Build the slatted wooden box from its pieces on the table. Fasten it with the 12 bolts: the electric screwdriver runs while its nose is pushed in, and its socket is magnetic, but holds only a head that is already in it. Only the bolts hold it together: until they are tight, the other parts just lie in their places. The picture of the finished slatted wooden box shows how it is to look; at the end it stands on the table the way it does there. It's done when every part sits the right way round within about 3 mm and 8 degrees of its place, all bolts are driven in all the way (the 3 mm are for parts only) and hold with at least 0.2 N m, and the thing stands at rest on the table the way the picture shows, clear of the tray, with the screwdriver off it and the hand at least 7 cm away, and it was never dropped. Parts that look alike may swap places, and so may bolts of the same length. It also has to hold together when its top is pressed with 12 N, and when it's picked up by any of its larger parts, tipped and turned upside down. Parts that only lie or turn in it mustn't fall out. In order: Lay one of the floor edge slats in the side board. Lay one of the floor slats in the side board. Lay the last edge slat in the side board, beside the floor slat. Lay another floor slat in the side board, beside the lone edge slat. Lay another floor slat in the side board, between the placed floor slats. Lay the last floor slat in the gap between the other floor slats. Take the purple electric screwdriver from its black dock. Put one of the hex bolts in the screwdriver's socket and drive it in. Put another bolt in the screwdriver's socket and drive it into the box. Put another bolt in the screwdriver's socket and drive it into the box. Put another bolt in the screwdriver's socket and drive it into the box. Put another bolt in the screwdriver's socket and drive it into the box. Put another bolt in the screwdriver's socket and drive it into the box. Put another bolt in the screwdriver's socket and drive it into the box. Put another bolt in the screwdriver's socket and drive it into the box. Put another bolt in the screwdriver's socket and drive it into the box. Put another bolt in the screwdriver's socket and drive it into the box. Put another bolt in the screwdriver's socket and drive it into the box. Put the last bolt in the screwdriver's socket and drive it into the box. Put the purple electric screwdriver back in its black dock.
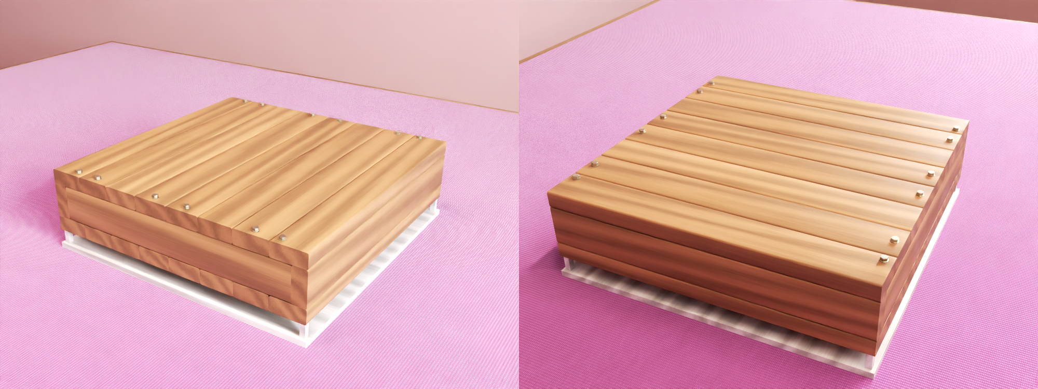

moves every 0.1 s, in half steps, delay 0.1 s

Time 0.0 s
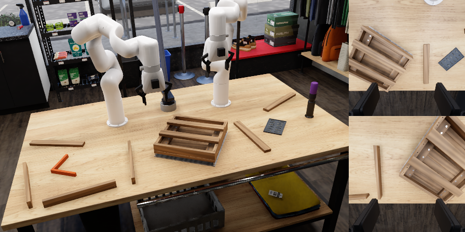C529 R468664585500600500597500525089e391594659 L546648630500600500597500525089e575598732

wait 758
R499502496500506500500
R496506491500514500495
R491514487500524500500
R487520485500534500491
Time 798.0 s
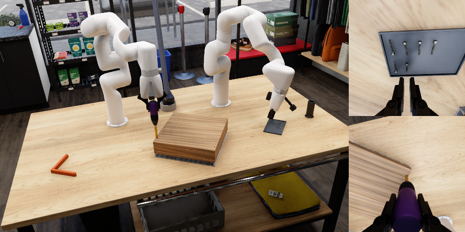C529 R466669581501600490400500494036e401593671 L622722639482598510451500413009e575595691

hold
hold
R498512501 L500502500
L500508500
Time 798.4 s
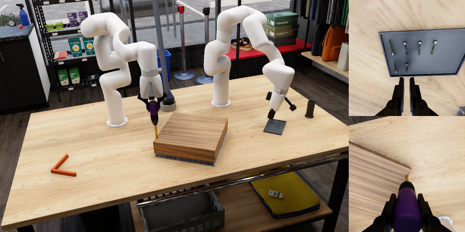C529 R466669581501600490400500494036e401593671 L622722639482598510451500413009e575595691

L500512500
R500512502 L500514502
L502512500
L500512500
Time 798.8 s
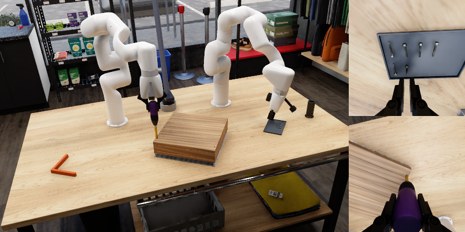C529 R466670581501600490400500494036e401593671 L622724639482598510451500413009e576596690

R498512501 L500510498
L499512498
L498514500
R498512501 L500512500
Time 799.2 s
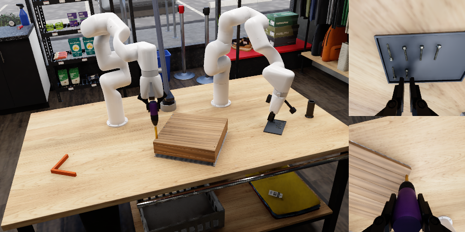C529 R466670581501600490400500494036e401593671 L622727639482598510451500413009e578596689

L502508499
L502506499
L500506500
L500506500
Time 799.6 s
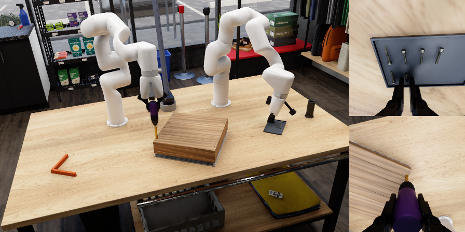C529 R466670581501600490400500494036e401593671 L622729639482598510451500413009e579597687

L500506500
L500500500
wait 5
R498514501
hold
hold
hold
R498512501 L500500500500500500495
R498504501 L500500500500500500495
R498492501 L500500500500500500495
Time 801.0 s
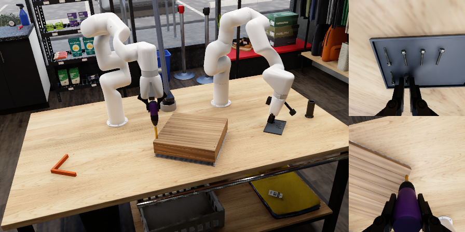C529 R466670581501600490400500494036e401593671 L622729639482598510451500413009e579597687

R496478501 L500500500500500500494
R496466499
R497456497
R500466498
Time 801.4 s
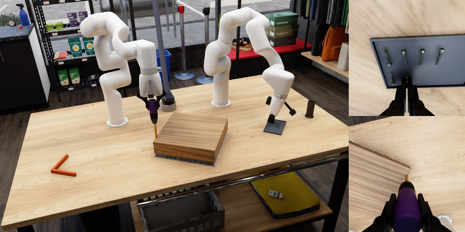C529 R465666581501599490400500494036e401593672 L622729639482598510451500413002e579597687

R499484498
R500492498
hold
hold
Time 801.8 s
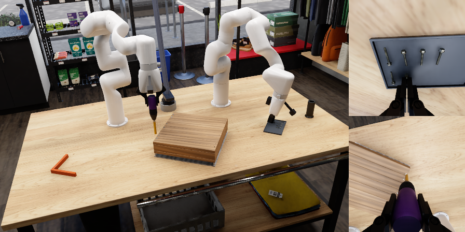C529 R465662580500600490400500494036e401593671 L622729639482598510451500413002e579597687

hold
R500496500
hold
hold
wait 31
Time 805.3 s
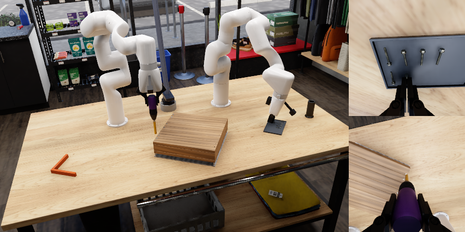C529 R465662580500600490400500494036e401593671 L622729639482598510451500413002e579597687

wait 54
R502498500 L500498500
R510496502500494498500 L500488500
R522492503501488496500 L499474498500502500500
R538488505499480494500 L488464491497508503500
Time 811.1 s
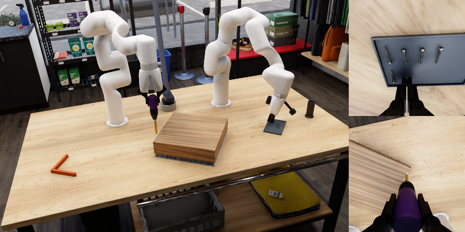C529 R467661581502600491400501491036e401593671 L622728639482598510451500413002e578597688

R554486505500472492500 L476458482494518507500
R570482507501462488500 L460464472488532514500
R582478510501456486500 L446474462483542518500
R588476511498454485500 L436484459480548522500
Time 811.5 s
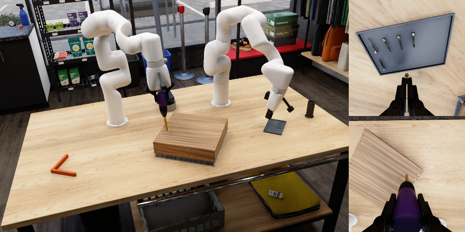C529 R479659582510599492405507469036e402593668 L616720634477597508437491423002e574595692

R590480512496454484500 L436484458480548522500
R589482514496456483500 L437482462478548521500
R587482515496456483500 L435484463476548521500
R577482513494460484500 L433484469473546518500
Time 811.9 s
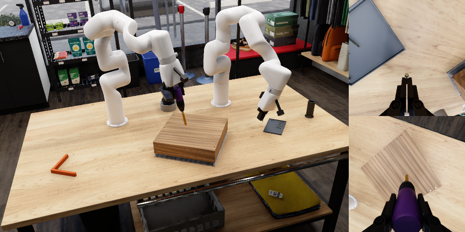C529 R497655585523597496422516440036e406593663 L602716626465594504418471452002e573595692

R566486508493466486500 L432482469473548518500
R550488506494476490500 L433480471471546518500
R534490504496484493500 L434478467469546519500
R518494502 L432480467469544517500
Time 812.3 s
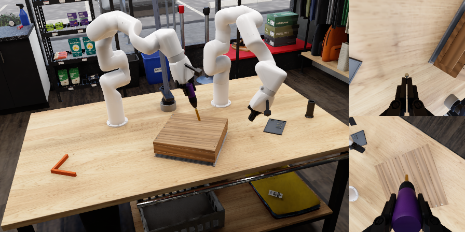C529 R510652586532595498438519424036e410593659 L588713619454589499412454489002e571595692

R506498499 L430482466467544517500
L432484467465542516500
L436484466465540516500
R498498500500498500500 L436482466463540516500
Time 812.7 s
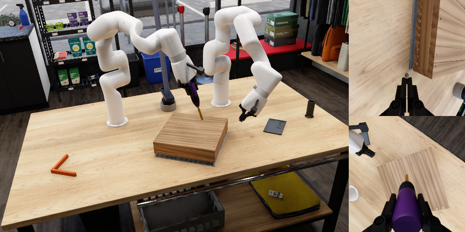C529 R512652587533594498440519422036e411593658 L574709612443582495421446528002e570595691

L437480464461540515500
L437480462459538515500
L435480461460536513500
L433480461458536512500
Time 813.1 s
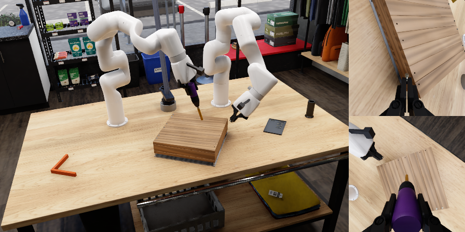C529 R512652587533594498441519422036e411593658 L561705605433573492439451563002e570595689

L431478460456536512500
L434482465456534512500
L433480463453532513500
L437482464452530511500
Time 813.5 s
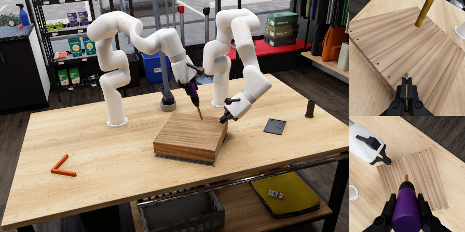C529 R512652587533594498441519422036e411593658 L547701597424564488462471588002e570596686

L438484466454528511500
L443492474465522508500
L444500478476516506500
L451508488489508503500
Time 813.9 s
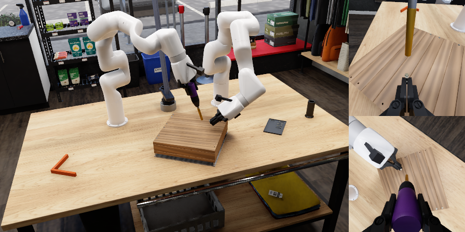C529 R512652587533594498441519422036e411593658 L534698590418555486481496598002e571598681

L465510491496502501500
L481506495
hold
hold
